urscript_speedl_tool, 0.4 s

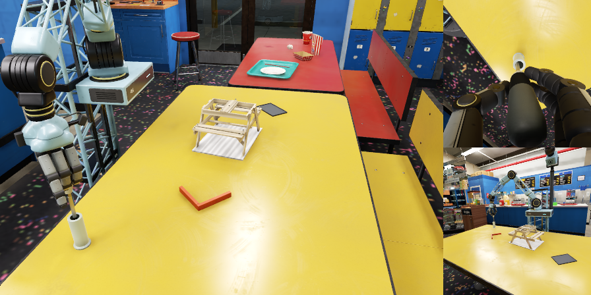R -421 499 725, 0 100 -1, 68 0 -74, 24, tips 0 -20 175, 30 21 177, 0 27 178, -30 95 176. Base. Camera 729, 0 49 87, 100 1 0

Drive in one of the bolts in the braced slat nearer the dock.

speedl(in_tool([0.136, -0.046, -0.066, 0.01, -0.01, -0.08]), a=5)
rq_move(239)
set_thumb([0.000, 0.000, 0.003])
set_index([0.000, 0.000, 0.000])
set_middle([0.000, 0.000, 0.000])
set_ring([0.000, 0.000, 0.000])
set_base([0.000, 0.000, 0.000])
